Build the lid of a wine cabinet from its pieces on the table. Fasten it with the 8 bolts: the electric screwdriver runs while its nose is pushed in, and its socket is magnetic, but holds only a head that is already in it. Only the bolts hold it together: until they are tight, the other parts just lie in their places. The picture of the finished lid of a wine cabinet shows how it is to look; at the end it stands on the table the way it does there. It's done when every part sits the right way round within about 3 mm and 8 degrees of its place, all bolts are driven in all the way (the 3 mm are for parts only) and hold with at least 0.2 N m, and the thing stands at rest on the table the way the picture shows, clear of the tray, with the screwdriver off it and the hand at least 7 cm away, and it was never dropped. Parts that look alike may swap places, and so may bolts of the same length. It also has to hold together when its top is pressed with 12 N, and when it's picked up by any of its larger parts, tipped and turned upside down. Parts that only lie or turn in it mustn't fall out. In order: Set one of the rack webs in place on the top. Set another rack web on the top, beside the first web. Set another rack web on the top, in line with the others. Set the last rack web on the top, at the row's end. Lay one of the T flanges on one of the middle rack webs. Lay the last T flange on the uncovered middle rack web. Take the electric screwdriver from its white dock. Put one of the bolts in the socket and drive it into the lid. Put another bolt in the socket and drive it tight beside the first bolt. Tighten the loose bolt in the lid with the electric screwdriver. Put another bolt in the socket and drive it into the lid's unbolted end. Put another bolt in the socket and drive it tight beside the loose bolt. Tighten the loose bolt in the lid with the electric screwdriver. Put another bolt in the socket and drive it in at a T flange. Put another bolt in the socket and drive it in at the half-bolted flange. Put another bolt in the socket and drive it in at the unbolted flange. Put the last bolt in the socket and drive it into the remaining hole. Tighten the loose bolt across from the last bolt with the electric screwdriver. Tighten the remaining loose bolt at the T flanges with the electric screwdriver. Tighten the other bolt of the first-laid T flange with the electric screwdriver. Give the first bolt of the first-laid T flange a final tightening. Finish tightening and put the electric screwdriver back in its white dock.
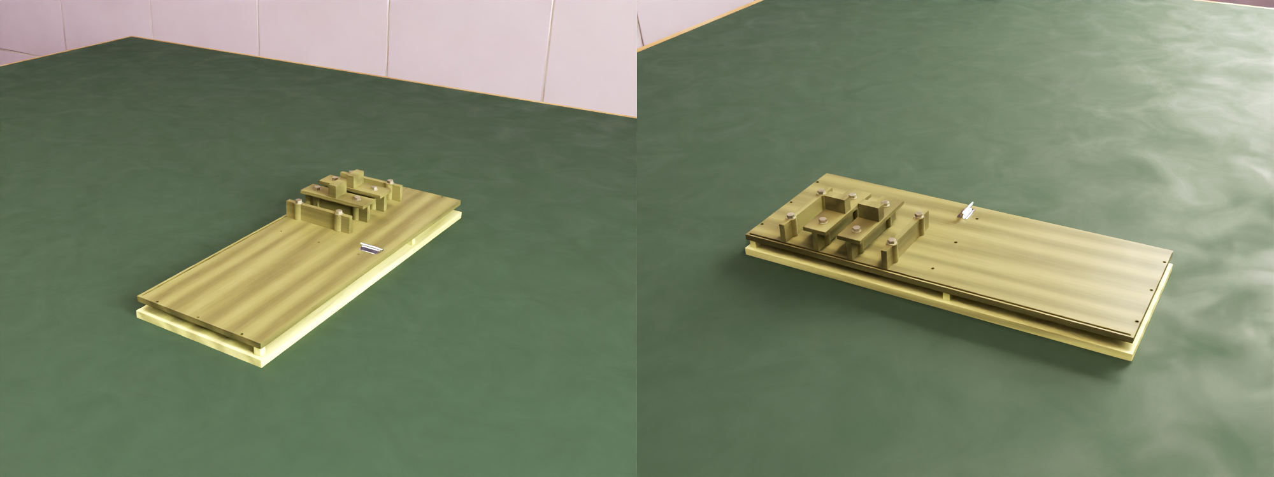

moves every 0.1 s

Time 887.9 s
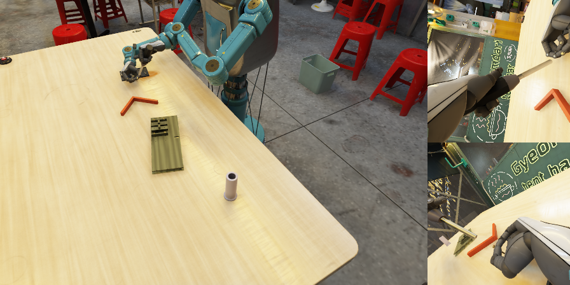C545 R405698562575522437435504424000t518539606i519551608m507545563e446674645 L424664531472572437593537501000t567405578i521469573m505471563e504651505

R504500496497498497500 L496508505
L496508505
R500499500 L496506504
L497504503
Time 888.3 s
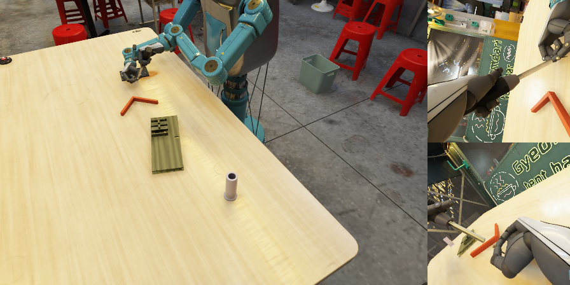C545 R406698561576520438436504423000t518539606i519551608m507545563e445673644 L422667533472572437593537501000t567405578i521469573m505471563e503652507

L499502502
hold
hold
hold
hold
hold
hold
hold
R500500500
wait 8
R501498499
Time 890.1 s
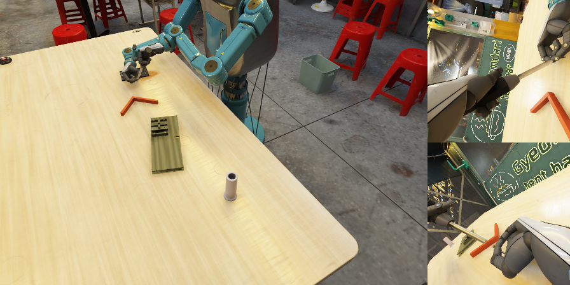C545 R406698561576520438436504423000t518539606i519551608m507545563e445673644 L422667533472572437593537501000t567405578i521469573m505471563e503653507

R503494497
R505490496
R504491497
R503493498
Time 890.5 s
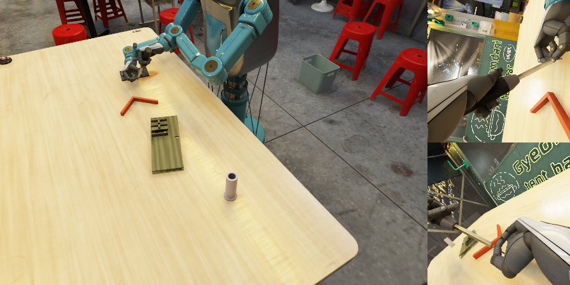C545 R408695560576520438436504423000t518539606i519551608m507545563e447674645 L422667533472572437593537501000t567405578i521469573m505471563e503653507

R501495499
R501496499499500500500
R501496499
R502496499m500500501
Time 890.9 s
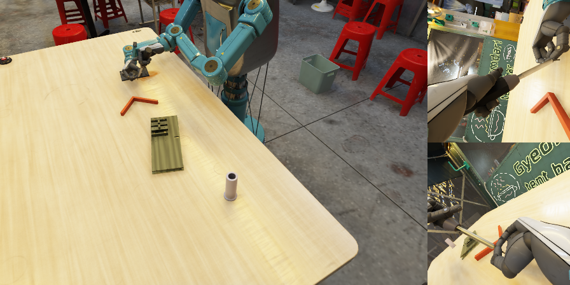C545 R408694560576520438436503423000t517540606i519551608m507545563e447674645 L422667533472572437593537501000t567405578i521469573m505471563e503653507

Rt501503498
R501497499
R501498499
R501499499
hold
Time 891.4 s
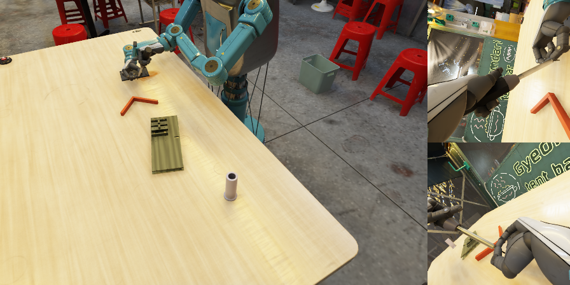C545 R408693560576519437436503423000t517539606i519551608m507545563e447675645 L422667533471573438593537501000t567405578i521469573m505471563e503652507

hold
R500499499
hold
hold
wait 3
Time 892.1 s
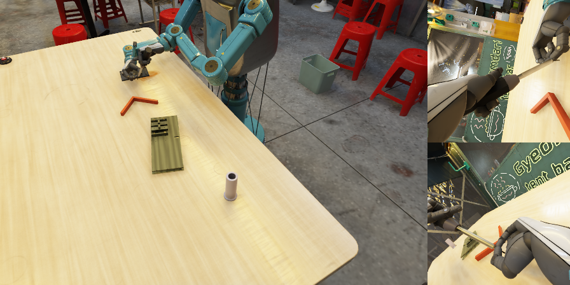C545 R408693559576519438436503423000t517539606i519551608m507545563e447674645 L422667533471573437593537501000t567405578i521469573m505471563e503652507

Re504502495
hold
R501499499 L499500500499501500500
L497499501499502500500
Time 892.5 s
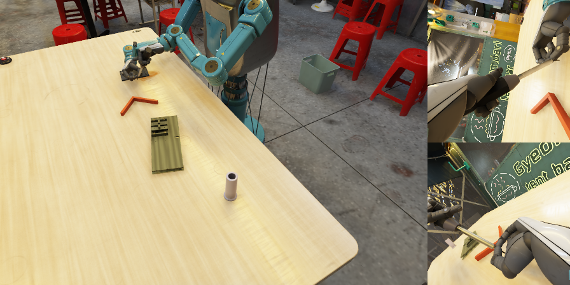C545 R408693559576520438436503423000t517539606i519551608m507545563e448675643 L421667533471572437593538500000t567405578i521469573m505471563e503653507

R501500500 L496497502498503499500
L494495503496503498500
L492492505494504497500
R500499499 L491491506493504495500
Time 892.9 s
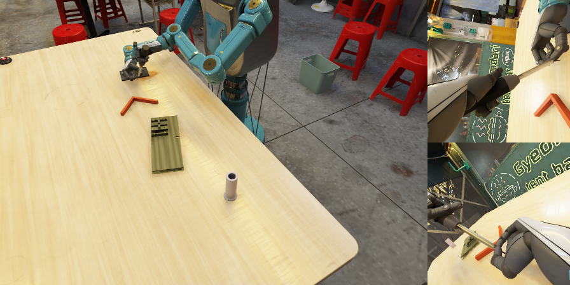C545 R408693560576519438436503423000t517539606i519551608m507545563e448675643 L419665534470569435594534493000t567405578i521469573m505471563e501651507

L491490507492503494500
L491491508492503494500e484487508
L491492509492503494500
R501499500 L492492509491503494500
